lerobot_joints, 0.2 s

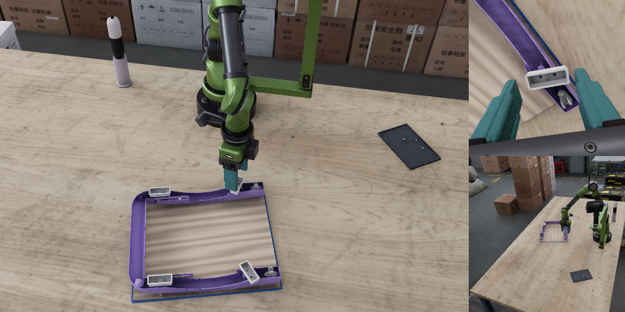R joints -4 15 13 123 -18 50 -73, 323 88 83, 0 -1 -100, -99 17 0, 58. Camera 1114 230 961, -69 -13 -71, -18 98 0
{"j1.pos": -4.0, "j2.pos": 14.7, "j3.pos": 12.7, "j4.pos": 122.7, "j5.pos": -18.5, "j6.pos": 50.2, "j7.pos": -73.3, "grip.pos": 62}

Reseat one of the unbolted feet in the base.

{"j1.pos": -4.3, "j2.pos": 15.6, "j3.pos": 12.7, "j4.pos": 123.1, "j5.pos": -18.3, "j6.pos": 48.5, "j7.pos": -72.3, "grip.pos": 62}
